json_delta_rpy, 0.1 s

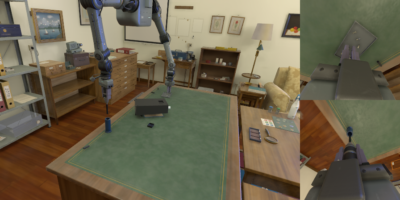R 52 -508 273, 0 0 -100, 94 -34 0, 37. L 220 383 48, -1 -4 -100, -86 -51 3, 10. Base. Camera 742 -1447 750, -34 85 -40, 92 39 5

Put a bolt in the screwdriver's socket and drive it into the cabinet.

{"right": {"grip": 0.29}, "left": {"position": {"x": -1.5, "y": -0.3, "z": -1.3}, "rotation": {"roll": -0.4, "pitch": -0.7, "yaw": -6.6}}}
